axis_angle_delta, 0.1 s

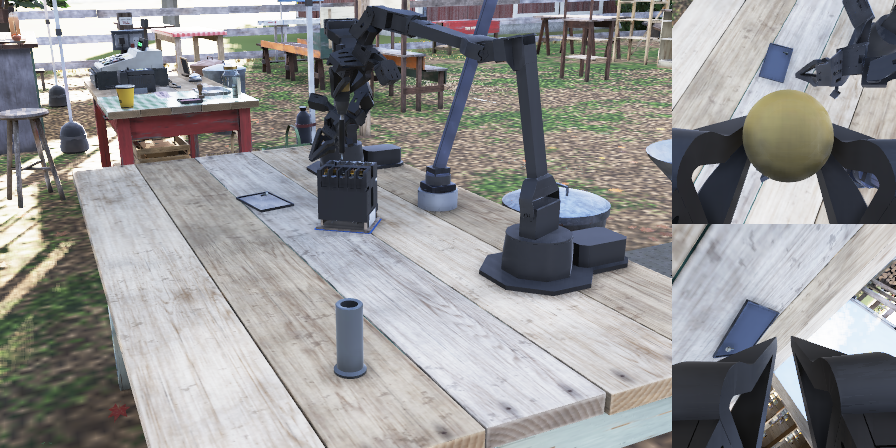R 276 -157 129, 77 9 -63, 37 73 57, 13. L 257 -6 303, 21 -49 -85, -92 -38 -1, 35. Camera 897 1484 525, -36 -88 -31, -92 39 -2

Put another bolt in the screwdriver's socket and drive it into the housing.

right position: 2.2 -2.6 -0.9; rotation: 0.44 0.37 -0.82 19.9; gripper: 1.3
left gripper: 2.5
